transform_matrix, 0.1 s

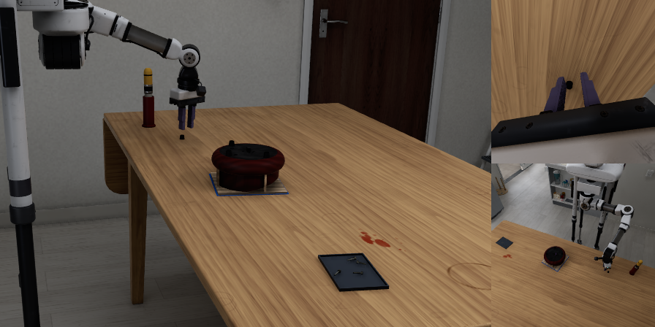R 639 321 818, -3 6 -100, -89 -46 -1, 26. Base. Camera 101 -1758 1347, 32 90 -29, 94 -33 3
matrix: 0.461 -0.887 -0.026 0.639 -0.885 -0.462 0.060 0.321 -0.066 -0.005 -0.998 0.818; gripper: 0.026
base: 0.000 0.000 0.000

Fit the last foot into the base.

matrix: 0.462 -0.887 0.001 0.637 -0.887 -0.462 0.018 0.356 -0.015 -0.009 -1.000 0.808
